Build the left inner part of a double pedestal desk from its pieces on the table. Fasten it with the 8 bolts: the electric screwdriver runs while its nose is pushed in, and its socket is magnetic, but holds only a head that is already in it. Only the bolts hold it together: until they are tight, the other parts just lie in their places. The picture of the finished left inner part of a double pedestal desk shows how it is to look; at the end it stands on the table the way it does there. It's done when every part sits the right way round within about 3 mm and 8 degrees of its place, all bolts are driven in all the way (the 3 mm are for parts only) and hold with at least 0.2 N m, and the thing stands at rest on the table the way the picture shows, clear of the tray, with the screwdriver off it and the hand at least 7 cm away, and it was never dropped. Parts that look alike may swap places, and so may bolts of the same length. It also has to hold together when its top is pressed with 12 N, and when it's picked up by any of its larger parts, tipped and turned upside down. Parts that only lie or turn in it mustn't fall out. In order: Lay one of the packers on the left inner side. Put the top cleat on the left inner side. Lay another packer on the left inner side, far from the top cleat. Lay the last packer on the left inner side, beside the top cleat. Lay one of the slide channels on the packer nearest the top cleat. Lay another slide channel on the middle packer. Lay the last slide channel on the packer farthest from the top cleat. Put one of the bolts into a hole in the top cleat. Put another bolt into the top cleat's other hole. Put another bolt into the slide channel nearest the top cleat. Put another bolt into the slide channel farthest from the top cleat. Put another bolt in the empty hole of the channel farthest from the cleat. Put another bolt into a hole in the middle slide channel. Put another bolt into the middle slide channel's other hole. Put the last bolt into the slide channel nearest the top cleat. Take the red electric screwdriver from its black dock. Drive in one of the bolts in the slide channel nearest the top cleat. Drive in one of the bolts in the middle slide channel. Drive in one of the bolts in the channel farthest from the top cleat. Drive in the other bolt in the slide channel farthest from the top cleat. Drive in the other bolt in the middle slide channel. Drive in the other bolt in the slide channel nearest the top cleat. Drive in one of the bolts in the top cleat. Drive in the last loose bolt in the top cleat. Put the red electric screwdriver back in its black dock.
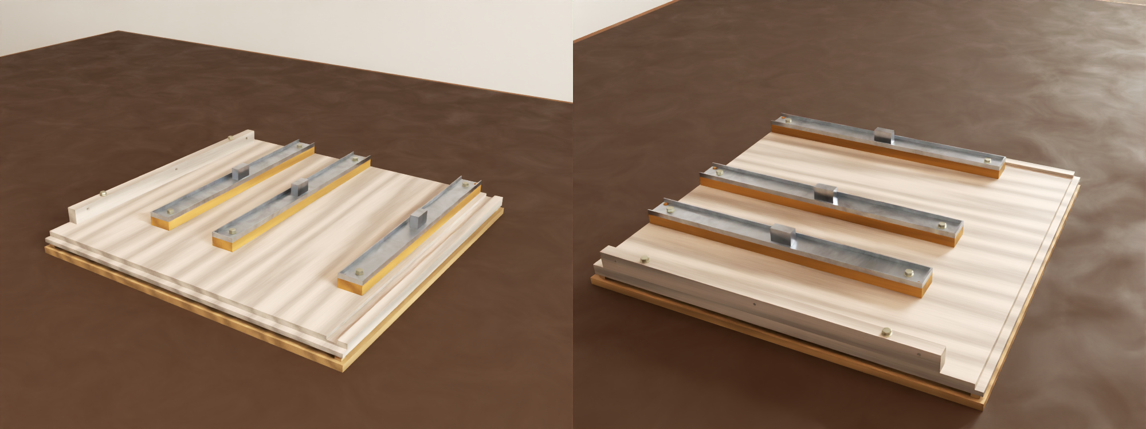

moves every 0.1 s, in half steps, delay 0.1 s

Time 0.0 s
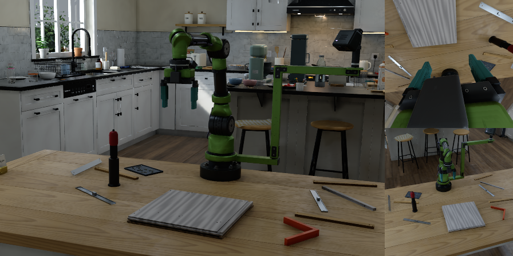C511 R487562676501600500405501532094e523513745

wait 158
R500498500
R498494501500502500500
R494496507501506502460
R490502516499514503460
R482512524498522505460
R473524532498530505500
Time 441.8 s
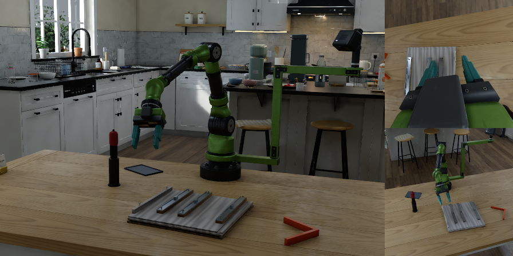C511 R459587647490577437403507524062e514516736

R452428553497534493500
R453430555497536493500
R454436557498540492500
R452442558500542491500
R455450560500544491500
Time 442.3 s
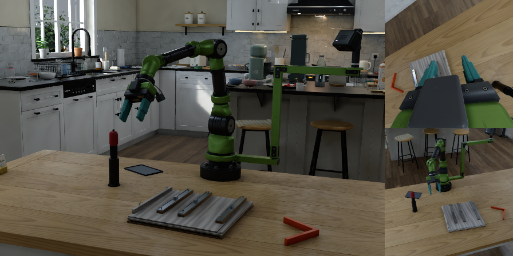C511 R445567664473577443420515559062e520513747

R459454563500548491500
R462462566500550491500
R461472569502552490500
R461480569502552490500
R464488570502554490500
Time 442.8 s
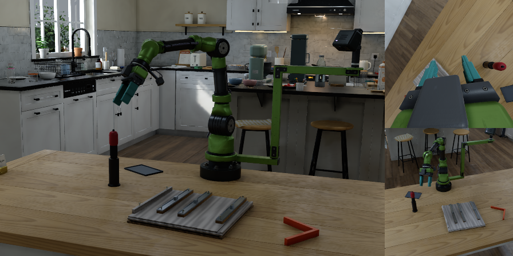C511 R435558682457581461458520588062e522512751

R469496570503554492500
R475504569503552492500
R480512571503552492500
R483518572506552493500
R487532566510550493500
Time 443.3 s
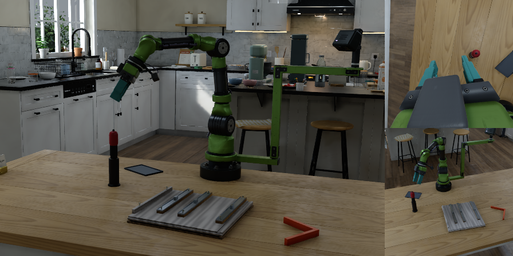C511 R428559700450585485502519598062e522512752

R491550561511548490500
R493560556513544490500
R492562550515538489500
R494558538513528490500
R497550526509518491500
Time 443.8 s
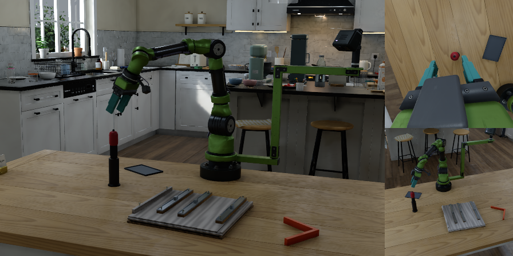C511 R426574716459590516544504590062e517514745

R499536516506510495500
R499522507504506498500
R499510503502502499500
hold
hold
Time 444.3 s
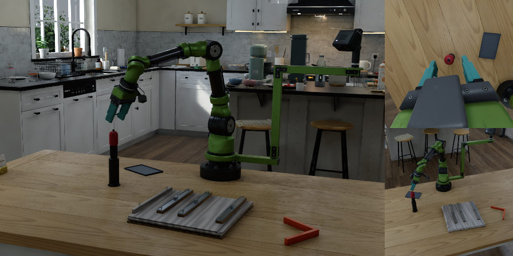C511 R426580718462590521549500587062e515514742

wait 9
R498504501500500500494
R496522500
R491542500
R489552501500500500504
R490552502500498500500
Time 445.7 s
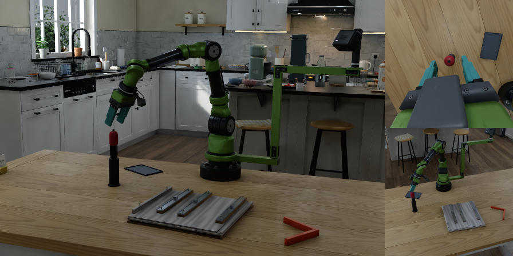C511 R424586718462590522549500587056e513515740

R494548501
R497540499
R500532500
R500526500
R502520499
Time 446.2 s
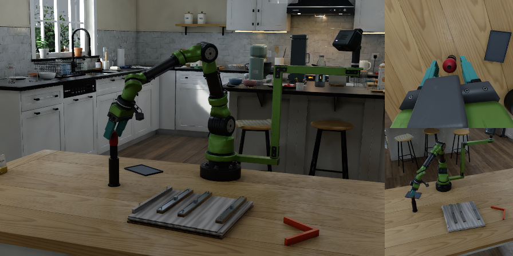C511 R423597719462590521548500587056e510517737

R500512500
R500508500
R500504500500500500460
R500502500500500500460
R500500500500500500460
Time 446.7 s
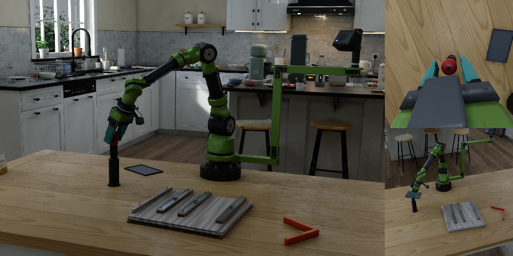C511 R423600719462590521549500587056e510517736

R500500500500500500460
R500500500500500500465
hold
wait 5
Re505502491
hold
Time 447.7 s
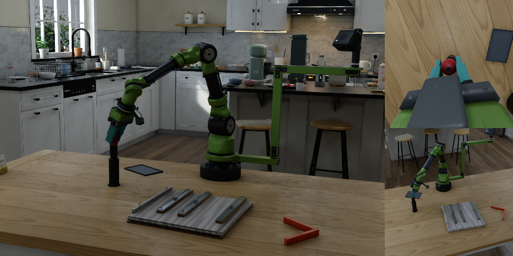C511 R423600719462590521549500587035e510517735

hold
hold
R500498500
R500494500
R500484500
R498472501
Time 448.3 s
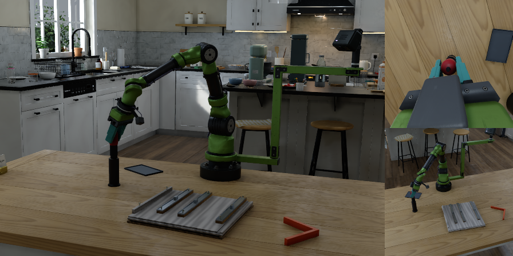C511 R423599719462590521549500587035e511517736

R498456501
R499444503
R499432503
R500422500
R504424494500498500500
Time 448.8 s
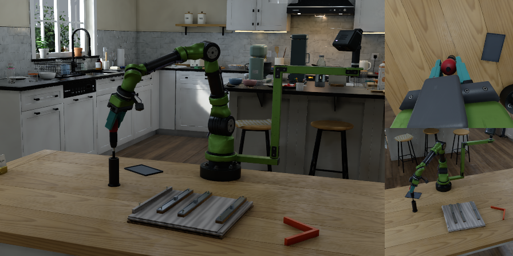C511 R423583719462590521548500587035e514515740

R508430488500494500500
R517442475500488500500
R529456462500482500500
R542474452500474500500
R555488443500468500500
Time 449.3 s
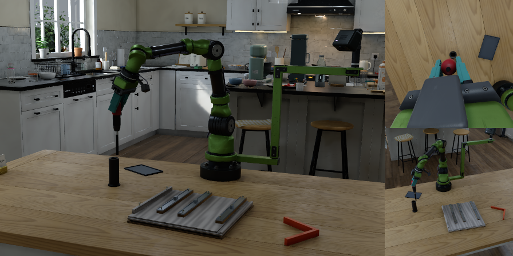C511 R428570712460590517538500592035e517514743

R564498439500464500500
R567506440500462500500
R572512442500460500500
R578516444500460500500
R582516449500458500500
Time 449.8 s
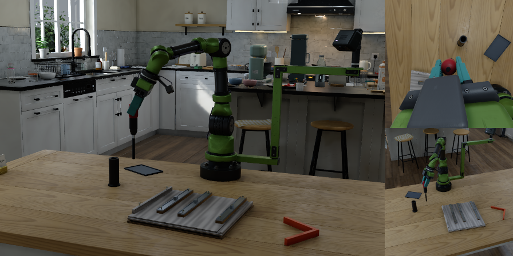C511 R446571696456590502503500600035e524512751

R584518454499458498500
R587518459499456498500
R590516465500456500500
R591516469500456500500
R593518472501454497500
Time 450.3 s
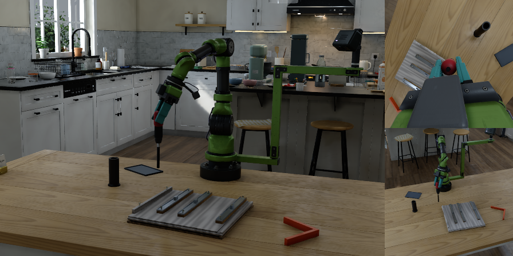C511 R473576684460590482459500591035e529512764

R589522478501456497500
R585526483500460500500
R571526487500466500500
R553522491500474500500
R533516496500484500500
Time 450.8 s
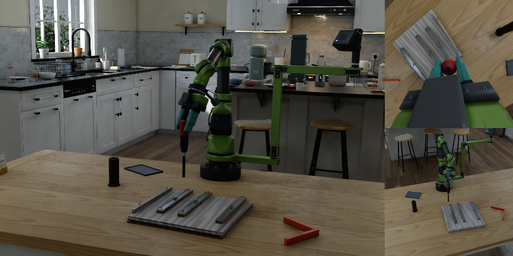C511 R493583679469590470430500571035e530513770

R517510499500492500500
hold
hold
hold
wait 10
R500506500
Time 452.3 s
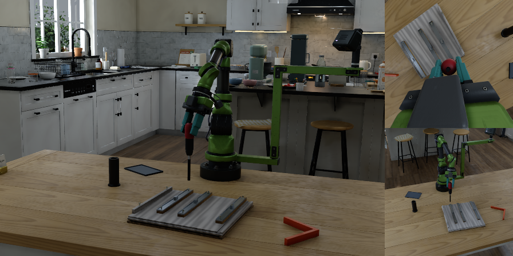C511 R495585679470590469428500569035e530513771

R499518498
R498526496
R499524498
R500518500
R500514500
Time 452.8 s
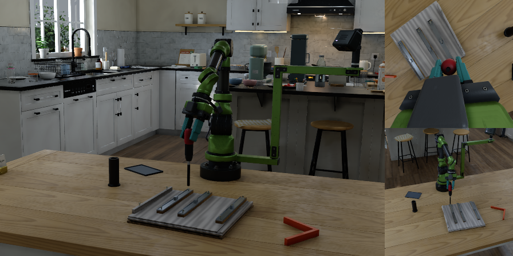C511 R495590679470590469428500569035e529513769

R500510500
R500506500
R500506500
hold
R501508502
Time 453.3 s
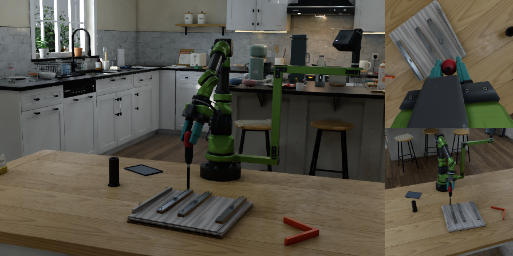C511 R495592679470590469428500569035e529513768

hold
R501508502
R500508500
R500508500
R500508500
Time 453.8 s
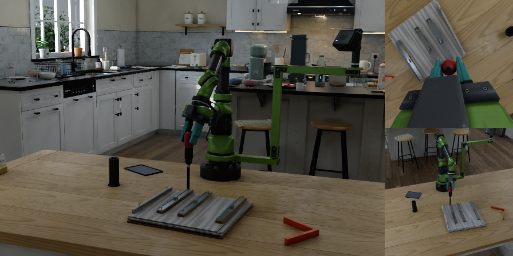C511 R495593679470590469428500569035e529513767

hold
R501510502
hold
hold
hold
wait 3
